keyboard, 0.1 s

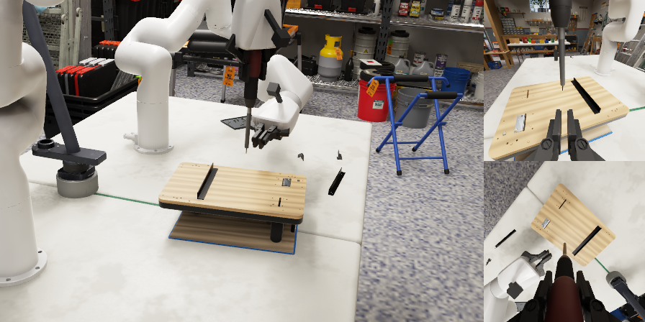R 37 253 1060, -1 100 1, -86 0 -51, 33. L 70 443 1144, -43 25 -87, -90 0 44, 8. Camera 610, 2 40 91, 100 -5 0

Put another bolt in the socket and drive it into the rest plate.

R> d11 f3 s3 q7 x33 L> d8 f4 w16 i4 q4 l2 z37
